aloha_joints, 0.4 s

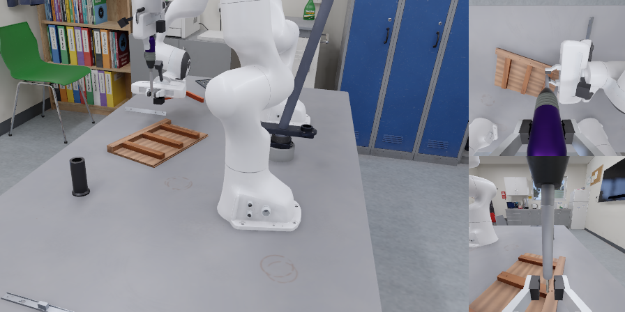R joints -10 31 20 136 95 81 13, 480 -82 143, 0 100 5, 100 0 0, 16. L joints 31 11 16 107 -3 63 48, 481 -76 321, -1 0 -100, 0 -100 0, 35. Camera -71 1325 632, 15 -89 -44, -98 -19 5
[0.538, 0.191, 0.282, 1.859, -0.055, 1.104, 0.839, 0.44, -0.179, 0.544, 0.341, 2.370, 1.655, 1.422, 0.236, 0.20]

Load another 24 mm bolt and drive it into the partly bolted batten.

[0.538, 0.188, 0.283, 1.861, -0.054, 1.102, 0.840, 0.00, -0.212, 0.525, 0.305, 2.389, 1.595, 1.443, 0.209, 0.20]
